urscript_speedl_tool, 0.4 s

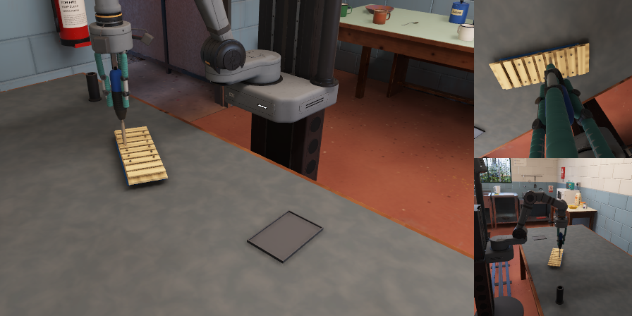R -308 442 1097, 0 100 0, -79 0 61, 34. Base. Camera 612, 1 49 87, 100 -1 0

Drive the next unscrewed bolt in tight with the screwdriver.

speedl(in_tool([0.000, 0.000, 0.003, 0.00, 0.00, 0.00]), a=5)
rq_move(215)
set_base([0.000, 0.000, 0.000])
